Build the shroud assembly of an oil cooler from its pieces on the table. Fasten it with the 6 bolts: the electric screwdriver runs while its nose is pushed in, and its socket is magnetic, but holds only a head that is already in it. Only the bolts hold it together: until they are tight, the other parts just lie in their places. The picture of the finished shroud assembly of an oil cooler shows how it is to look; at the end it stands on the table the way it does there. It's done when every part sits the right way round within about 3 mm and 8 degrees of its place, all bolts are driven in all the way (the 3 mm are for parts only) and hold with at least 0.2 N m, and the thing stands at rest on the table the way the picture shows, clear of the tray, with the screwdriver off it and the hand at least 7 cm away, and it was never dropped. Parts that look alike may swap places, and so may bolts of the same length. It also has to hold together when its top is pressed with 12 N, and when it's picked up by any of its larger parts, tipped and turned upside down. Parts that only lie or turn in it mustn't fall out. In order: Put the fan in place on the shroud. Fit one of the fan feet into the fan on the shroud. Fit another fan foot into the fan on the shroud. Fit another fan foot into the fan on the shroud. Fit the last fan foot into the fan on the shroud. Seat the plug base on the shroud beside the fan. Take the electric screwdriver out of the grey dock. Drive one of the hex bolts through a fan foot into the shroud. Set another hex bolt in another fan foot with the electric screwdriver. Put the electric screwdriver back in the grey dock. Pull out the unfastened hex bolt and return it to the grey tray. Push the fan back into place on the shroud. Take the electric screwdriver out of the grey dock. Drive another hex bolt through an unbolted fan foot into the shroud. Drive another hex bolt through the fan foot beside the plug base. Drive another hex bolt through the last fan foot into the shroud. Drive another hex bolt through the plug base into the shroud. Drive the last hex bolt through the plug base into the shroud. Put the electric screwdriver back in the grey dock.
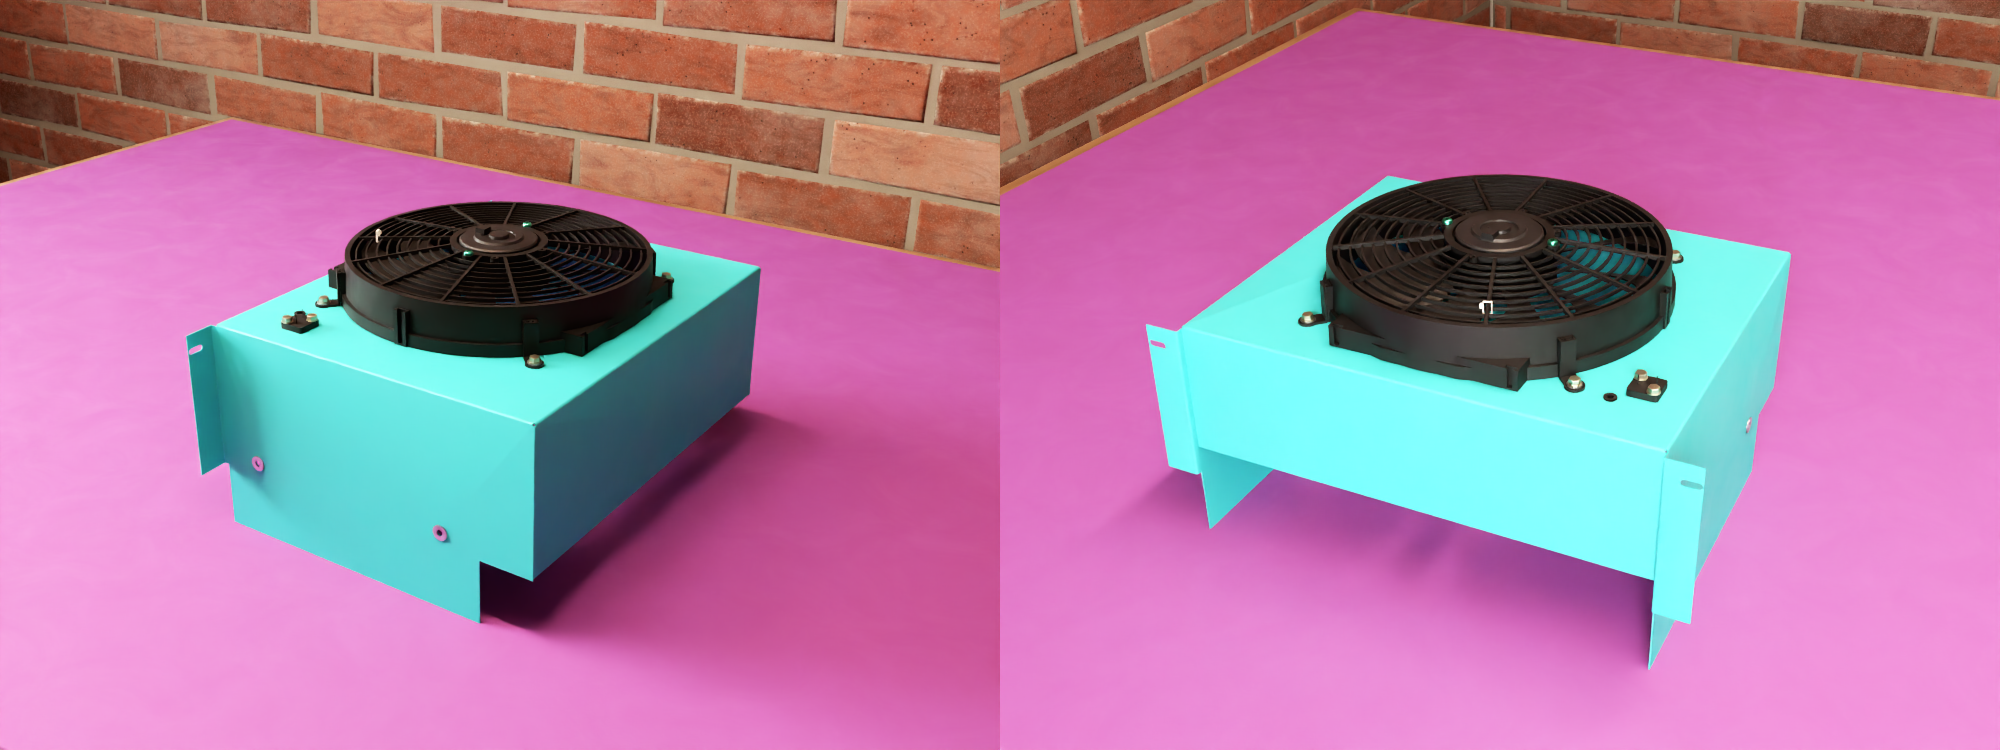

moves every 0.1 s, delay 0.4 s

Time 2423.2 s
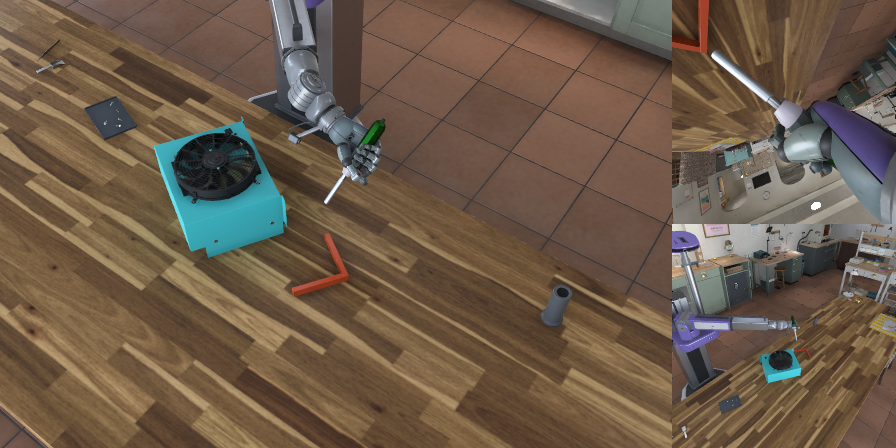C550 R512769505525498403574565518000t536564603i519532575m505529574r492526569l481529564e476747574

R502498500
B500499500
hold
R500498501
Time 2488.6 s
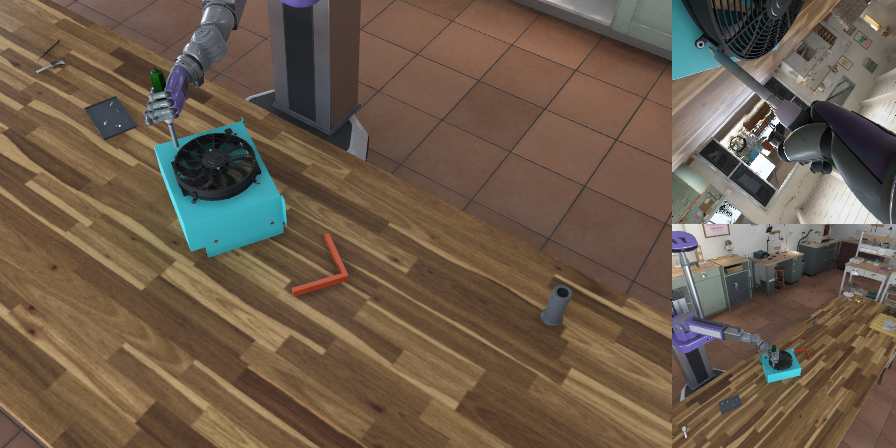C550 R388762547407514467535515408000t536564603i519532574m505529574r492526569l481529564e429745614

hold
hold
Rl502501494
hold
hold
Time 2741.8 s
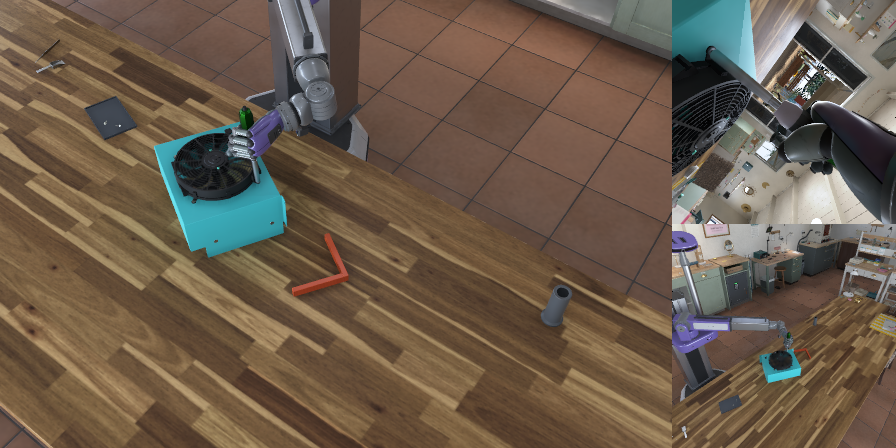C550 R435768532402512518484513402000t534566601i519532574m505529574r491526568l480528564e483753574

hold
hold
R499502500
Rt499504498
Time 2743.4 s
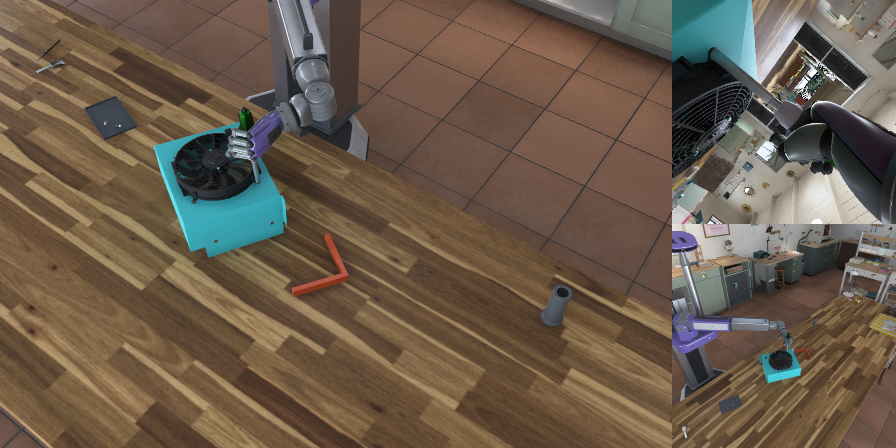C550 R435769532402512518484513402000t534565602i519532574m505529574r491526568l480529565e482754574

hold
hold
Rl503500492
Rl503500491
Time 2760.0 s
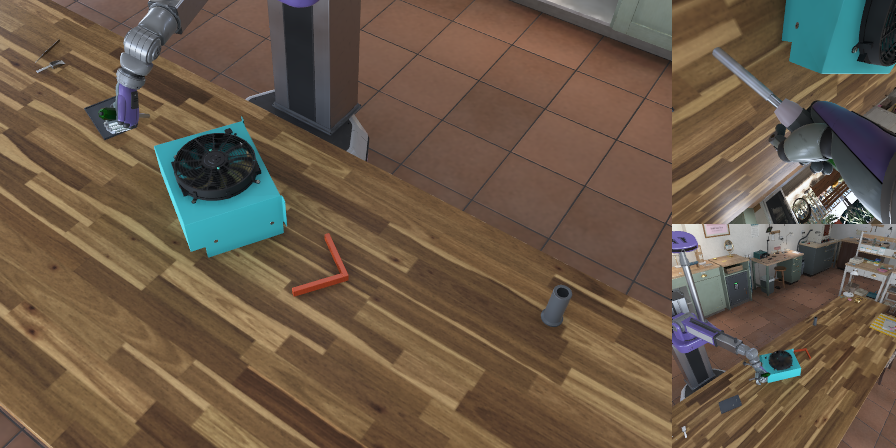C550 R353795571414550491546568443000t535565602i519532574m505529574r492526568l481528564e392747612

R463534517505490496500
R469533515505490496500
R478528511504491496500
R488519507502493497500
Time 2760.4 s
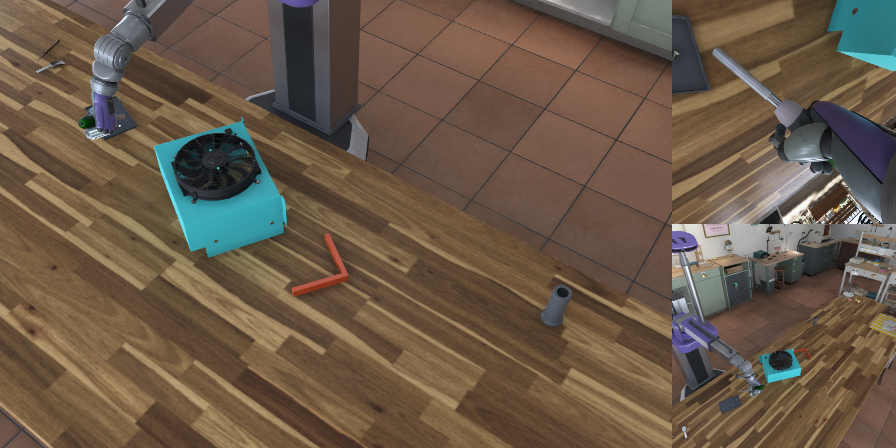C550 R336808579417554485555570454000t535565602i519532574m505529574r492526568l481528564e375756618

R495509504501497498500
hold
hold
hold
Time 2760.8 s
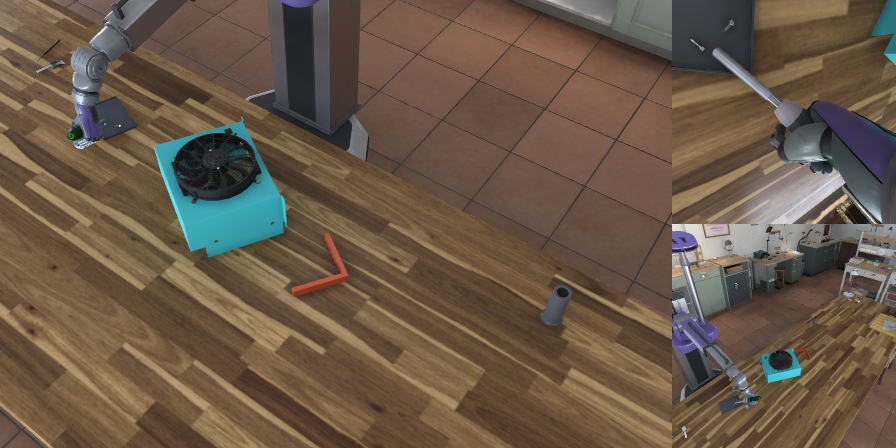C550 R326821583422559477563570465000t535565602i519532574m505529574r492526568l481528564e362765621

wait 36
R499499502
R497503504501503500500
R496506505502505500500
R497506504
R499503504
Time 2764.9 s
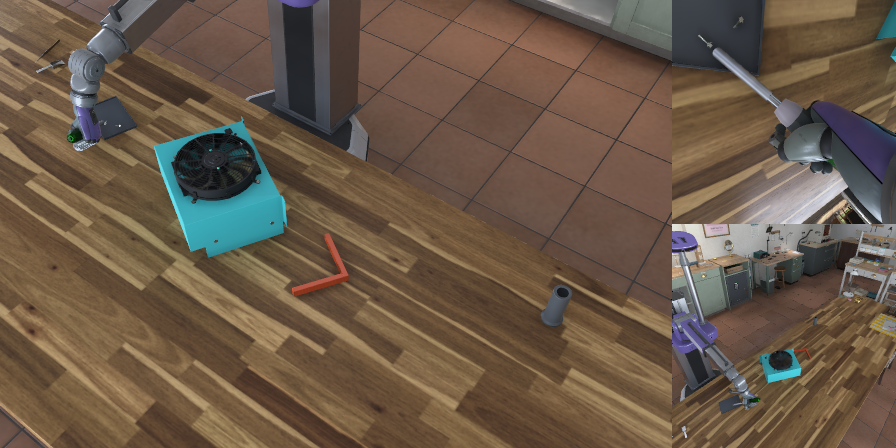C550 R325821583423559477563569466000t535565602i519532574m505529574r492526568l481528564e361766621

R501500505
R501499506
R501499507l502500492
R501499509
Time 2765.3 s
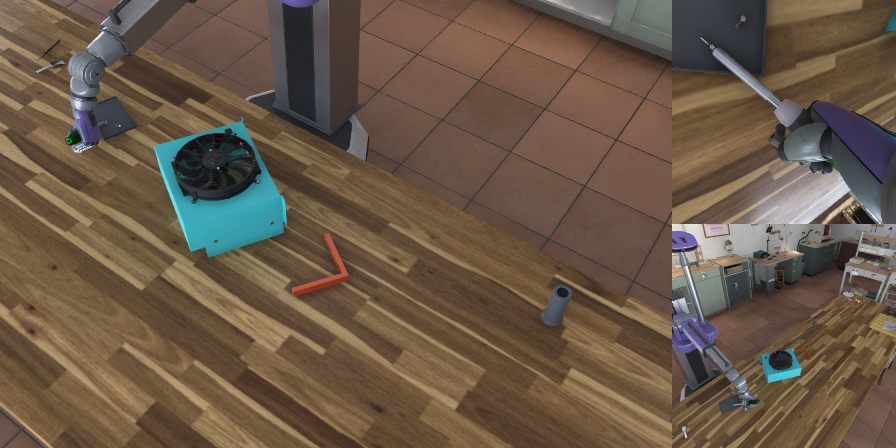C550 R324824584422559482562570464000t535565602i519532574m505529574r492526568l481528564e361768621

R501499511
R501498511500501499500
R501498512l502501492
R501498512
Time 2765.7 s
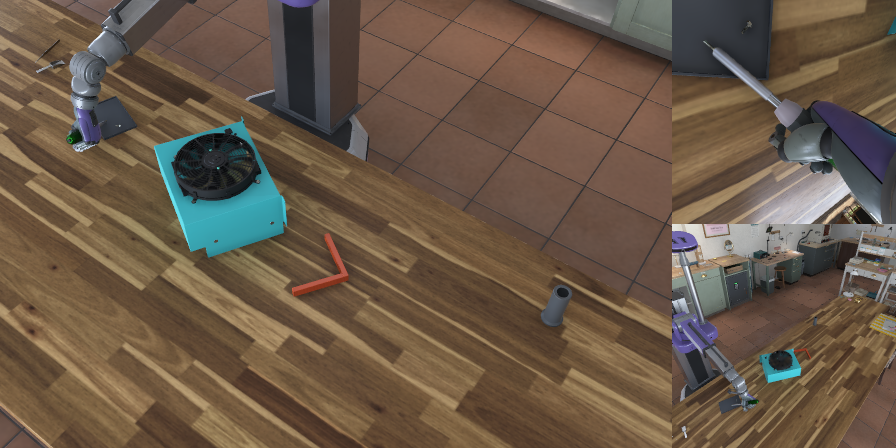C550 R324824587422559482562570464000t535565602i519532574m505529574r492526568l481528564e361768623

R501499512
R501499511
R501498511
R502498512
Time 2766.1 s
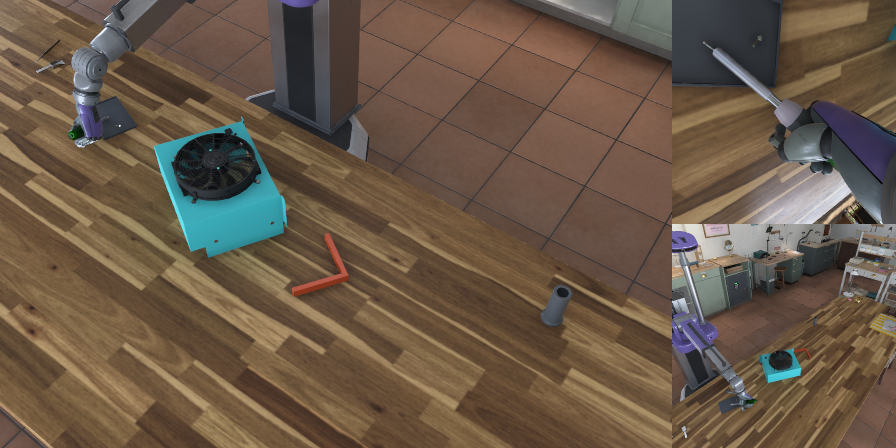C550 R325824591422560482562570464000t535565602i519532574m505529574r492526568l481528564e362768627

R502498512
R501498512
R501498511
R501498512
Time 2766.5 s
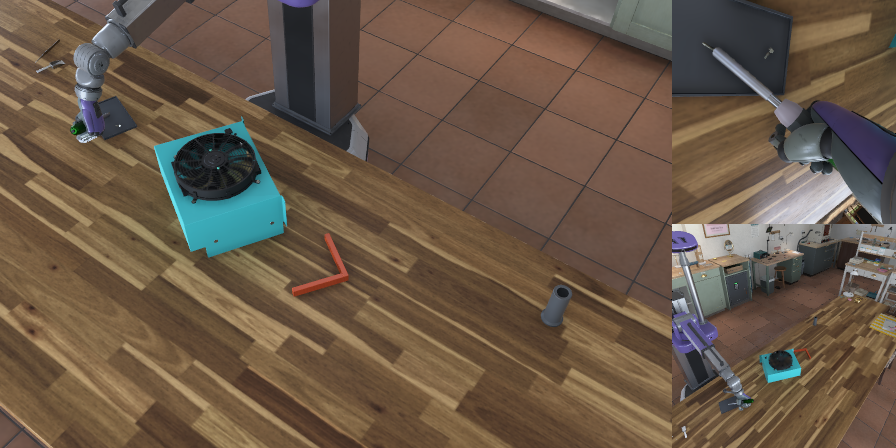C550 R325824595422560482562570464000t535565602i519532574m505529574r492526568l481528564e363768631

R501498512
R501498511
R502499511
R502499511
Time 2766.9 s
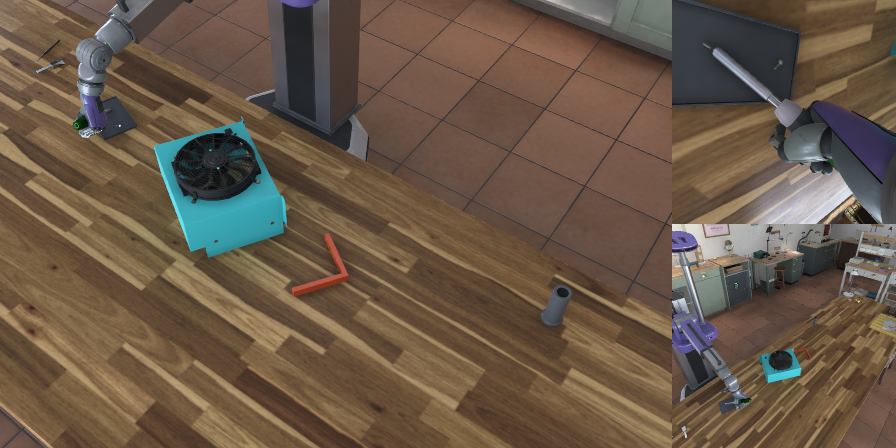C550 R326824600422560482562570464000t535565602i519532574m505529574r492526568l481528564e363768635

R501498511
R500498511
R500498510
R502498508500499500500
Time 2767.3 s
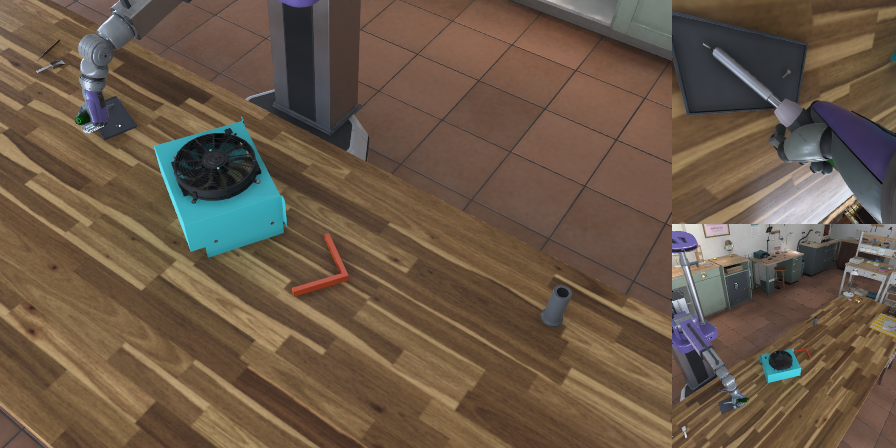C550 R326825604422560482562570464000t535565602i519532574m505529574r492526568l481528564e364768640

R505499504500496500500l502502492
R506499501500495500500
R503498501500496499500
R500498503
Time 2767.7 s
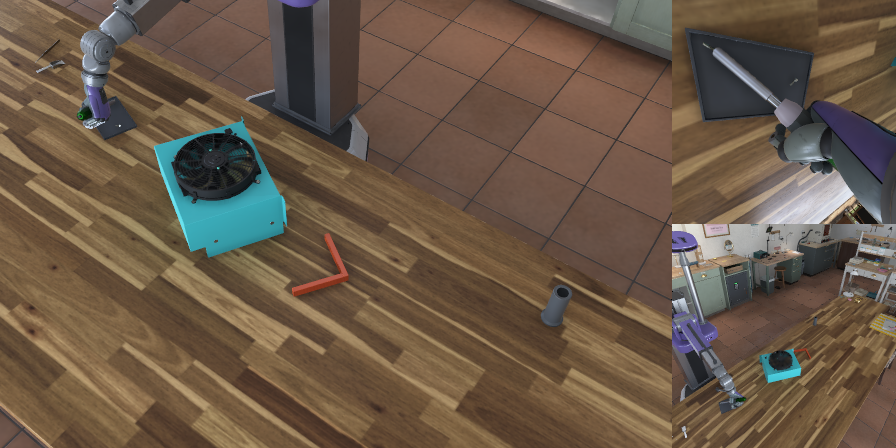C550 R326824608422560482562570464000t535565602i519532574m505529574r492526568l481528564e365768643

R495499504500503499500
R493499504500506500500
R494498500l502501492
R498497497
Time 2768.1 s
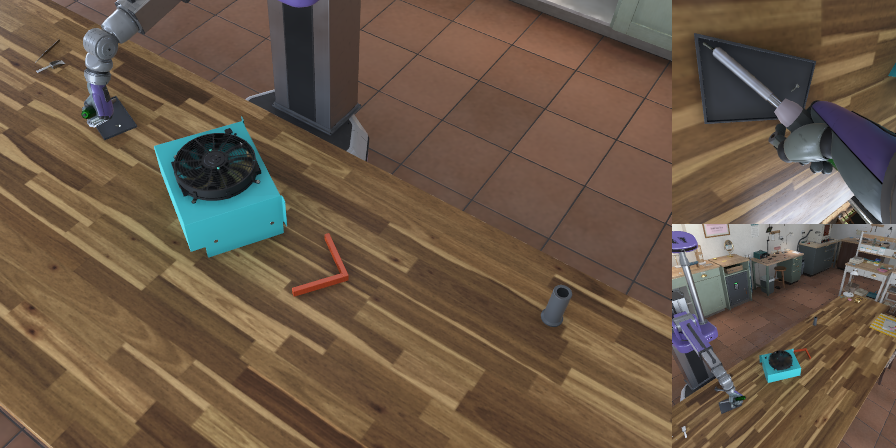C550 R328824609423560478564570467000t535565602i519532574m505529574r492526568l481529564e365767644

hold
hold
hold
hold
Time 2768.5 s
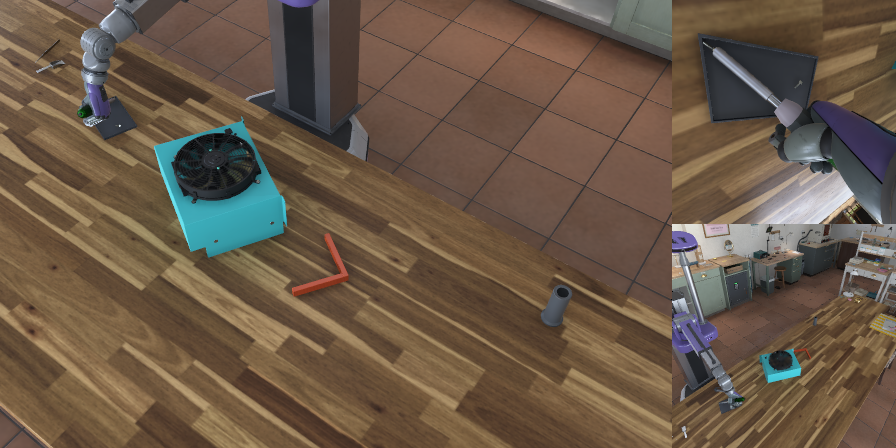C550 R325824609422559482562570464000t535565602i519532574m505529574r492526568l481529564e364768643

hold
hold
hold
hold
Rl502500492
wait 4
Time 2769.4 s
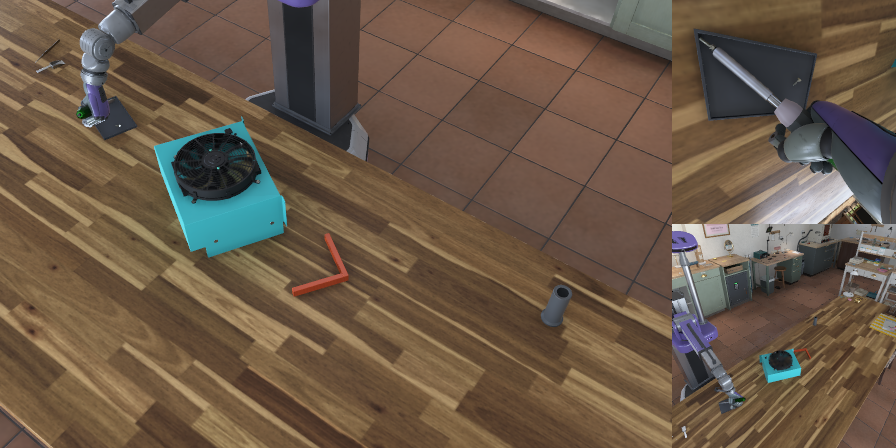C550 R325824609422559482562570464000t535565602i519532574m505529574r492526568l481529564e364767643

hold
hold
hold
hold
hold
hold
hold
hold
hold
hold
hold
hold
hold
Rl502501493
hold
hold
hold
hold
hold
hold
Rl502501492
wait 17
R501498501
R502498501500499501500
R504498501500499502500
R504498502500498502500
R504497502500498502500
R504497502500498502500
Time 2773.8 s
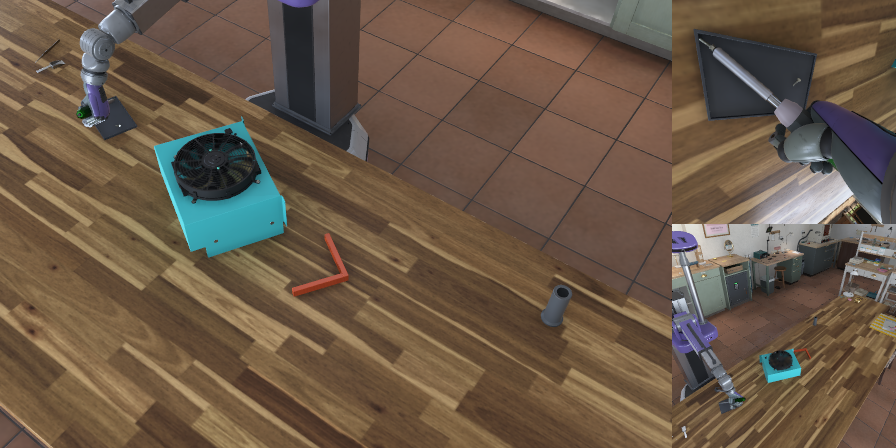C550 R326824609421559481561571465000t535565602i519532574m505529574r492526568l481528564e364767643

R505498501501498502500
R504498501501498502500
R503498502
hold
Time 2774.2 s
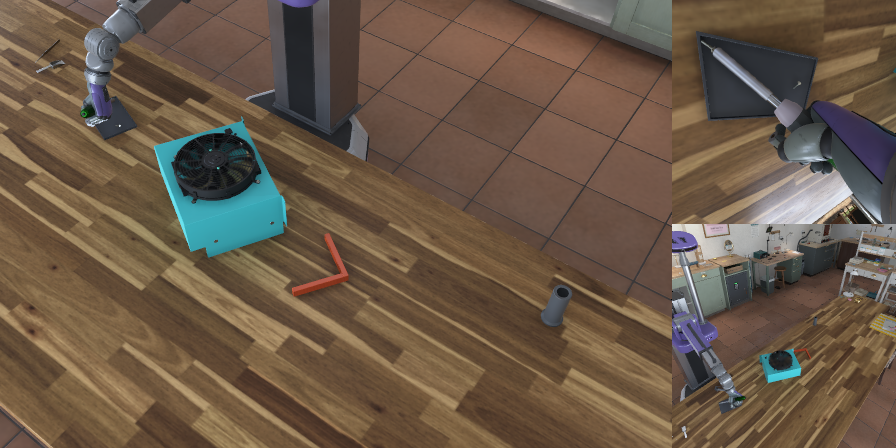C550 R327823609420556479560573466000t535565602i519532574m505529574r492526568l481528564e367768644

R501499503500500500500
hold
hold
R500499501
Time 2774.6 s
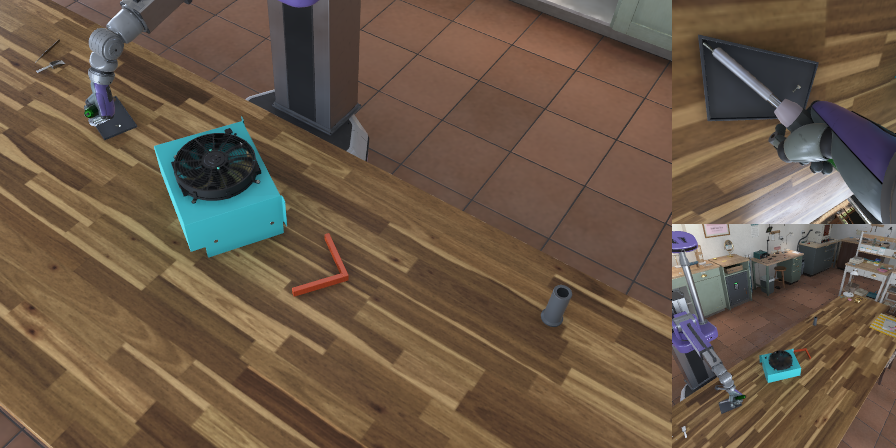C550 R328823609419554478559574468000t535565602i519532574m505529574r492526568l481528564e369768645

hold
R500500501
hold
R501500501
R502501500500498497500
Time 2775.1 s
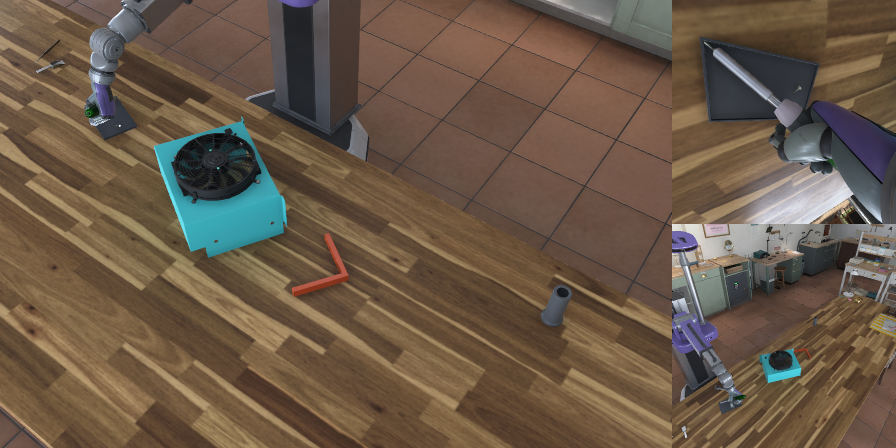C550 R328824609419554478558575468000t535565602i519532574m505529574r492526568l481528564e369768645

R503502499500495492500
R503502499499493489500
R504502499499492488500
R503501500500495491500
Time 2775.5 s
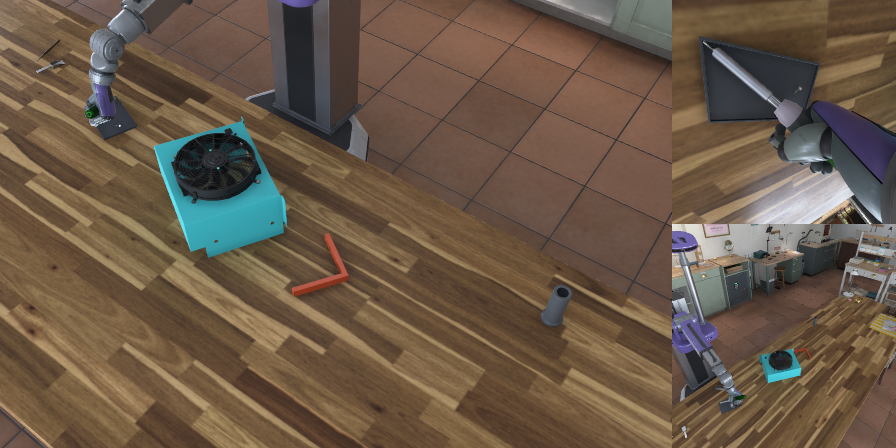C550 R329824609420555478560574469000t535564602i519532574m505529574r492526568l480528564e369768645

R500499501500499498500
R497497502499504505500
R496495503499507512500
R496494504500508513500
